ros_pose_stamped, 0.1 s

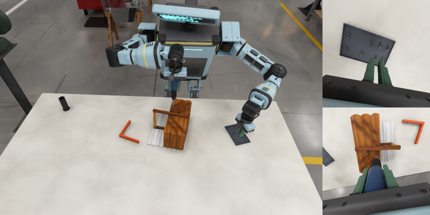R 421 -74 1088, 0 0 -100, 0 -100 0, 34. L 494 328 821, 0 0 -100, 92 39 0, 10. Base. Camera 1283 -98 1823, -70 -4 -71, -5 100 0
right_pose: {position: {x: 0.4212, y: -0.0740, z: 1.0885}, orientation: {x: 1.000, y: 0.001, z: -0.001, w: 0.001}}
right_gripper: {position: 0.0340}
left_pose: {position: {x: 0.4936, y: 0.3280, z: 0.8206}, orientation: {x: -0.550, y: -0.835, z: -0.001, w: 0.001}}
left_gripper: {position: 0.0102}
base: {forward: 0.0000, left: 0.0000, turn_left: 0.000}

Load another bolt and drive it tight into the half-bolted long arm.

right_pose: {position: {x: 0.4202, y: -0.0751, z: 1.0885}, orientation: {x: 1.000, y: 0.001, z: 0.000, w: -0.002}}
right_gripper: {position: 0.0006}
left_pose: {position: {x: 0.4936, y: 0.3280, z: 0.8208}, orientation: {x: -0.550, y: -0.835, z: -0.001, w: 0.000}}
base: {forward: 0.0000, left: -0.0001, turn_left: 0.000}
